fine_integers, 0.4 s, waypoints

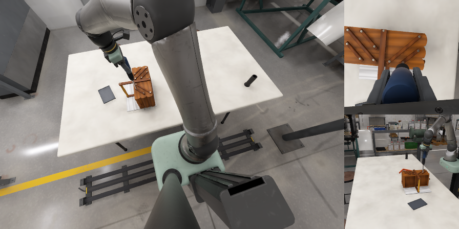R 497 228 340, 2 -23 -97, -99 -11 0, 34. Base. Camera -10 134 789, 39 -11 -91, -28 -96 0
49723,22760,33989,22177,-19775,2570,3418,0,0,0

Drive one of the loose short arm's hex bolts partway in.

49714,22782,34120,22174,-19771,2568,2420,0,9,0
